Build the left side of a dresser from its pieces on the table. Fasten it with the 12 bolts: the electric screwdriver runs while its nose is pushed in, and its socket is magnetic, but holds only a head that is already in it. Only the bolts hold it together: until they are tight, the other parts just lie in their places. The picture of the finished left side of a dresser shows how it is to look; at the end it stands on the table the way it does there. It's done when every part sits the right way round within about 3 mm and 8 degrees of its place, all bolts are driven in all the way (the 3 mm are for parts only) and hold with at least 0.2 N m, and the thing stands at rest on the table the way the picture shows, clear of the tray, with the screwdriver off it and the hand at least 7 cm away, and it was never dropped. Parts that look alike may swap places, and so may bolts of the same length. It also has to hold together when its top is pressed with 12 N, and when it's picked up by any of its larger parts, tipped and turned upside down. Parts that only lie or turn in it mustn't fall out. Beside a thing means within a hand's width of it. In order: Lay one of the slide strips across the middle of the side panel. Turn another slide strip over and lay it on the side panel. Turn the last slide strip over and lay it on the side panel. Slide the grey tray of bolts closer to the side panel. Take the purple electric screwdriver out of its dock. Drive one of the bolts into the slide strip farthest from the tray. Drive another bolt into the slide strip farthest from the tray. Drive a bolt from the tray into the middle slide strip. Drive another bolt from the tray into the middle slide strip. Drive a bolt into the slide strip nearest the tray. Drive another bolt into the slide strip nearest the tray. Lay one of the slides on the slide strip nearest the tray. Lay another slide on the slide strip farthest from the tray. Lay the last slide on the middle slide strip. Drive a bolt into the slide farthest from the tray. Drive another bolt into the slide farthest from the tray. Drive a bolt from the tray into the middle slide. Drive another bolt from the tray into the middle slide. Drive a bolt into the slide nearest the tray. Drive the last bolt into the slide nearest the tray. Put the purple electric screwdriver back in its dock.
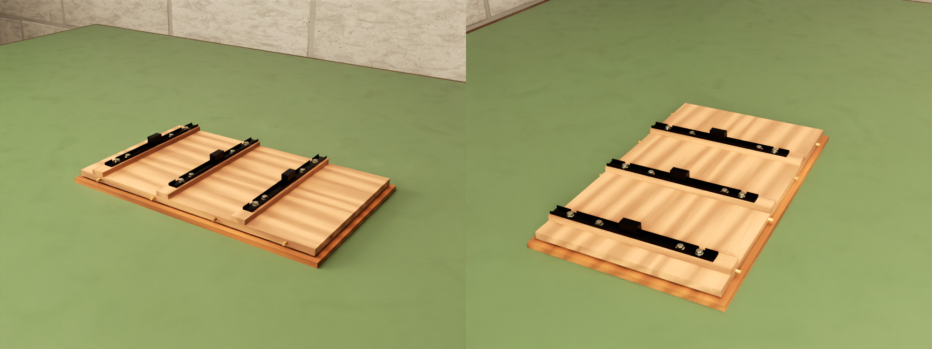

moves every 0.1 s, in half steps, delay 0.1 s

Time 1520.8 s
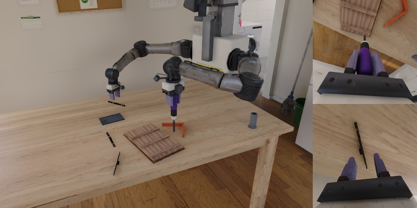C526 R412682653502600500445501416046e462608711 L511631508498600496579504562034e588601485

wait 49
R500500500500500500494
R502502497
R505508494
R511520489498500499504
R521530486498498499500
R525536484500498500500
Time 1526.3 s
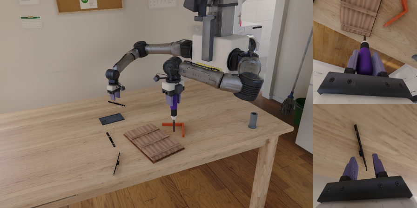C526 R414685651502600500445501416040e462609710 L511631508498600496579504562034e587601485

R519538485
R513534487
R505524491
R499516492
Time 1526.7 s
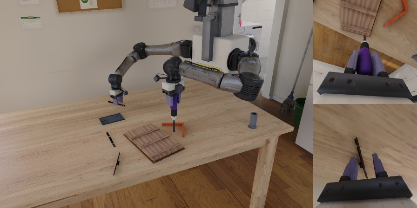C526 R418692648502600500446501416040e461612708 L511631508498600496579504562034e587601485

R496508489
R493502487
R491500485
R491500485
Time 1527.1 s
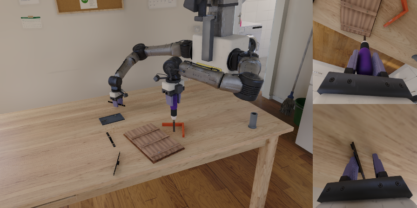C526 R416694646502600500446501416040e460613705 L511631508498600496579504562034e587601485

R492500484
R493498489
R495492496
R494484508
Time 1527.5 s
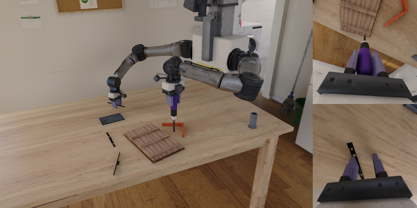C526 R415694644502600500446501416040e459613703 L511631508498600496579504562034e587601485

R491478518
R487476530
R483476538
R486480535
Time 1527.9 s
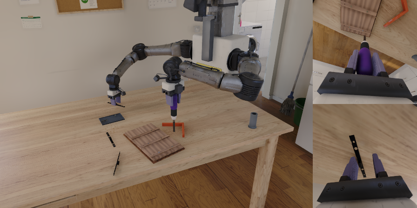C526 R413689648502600500446501416040e461611707 L511631508498600496579504562034e588601485

R492486524
R497492513
hold
hold
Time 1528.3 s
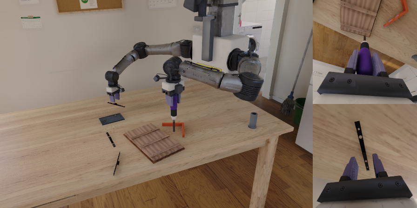C526 R411686653502600500446501416040e462611710 L511631508498600496579504562034e588601485

hold
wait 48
R500500500500500500480
R498504499
R498510499e496496495
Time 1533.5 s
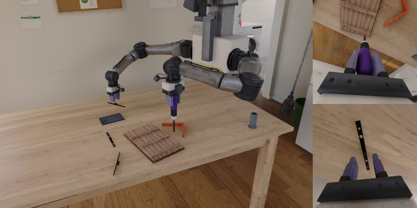C526 R411687653502600500446501416035e462611709 L511631508498600496579504562034e587601485

R500518500
R499522502
R500524500
R498524499
